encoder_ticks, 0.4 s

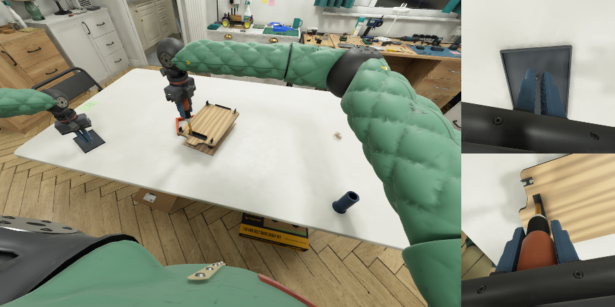R joints 92 -3 -90 89 -89 89 17, 637 334 205, 2 1 -100, 97 -26 2, 34. L joints 16 101 -43 97 98 -62 -133, 522 825 38, -1 0 -100, -73 68 1, 9. Torso joints 610. Camera 135 28 605, 63 15 -76, 24 -97 0
3100,2012,1020,3063,1031,3058,2246,34,2226,3201,1553,3154,3167,1348,533,9,610

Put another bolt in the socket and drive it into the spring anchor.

3102,2011,1022,3062,1033,3059,2246,0,2226,3201,1553,3154,3167,1348,533,9,610
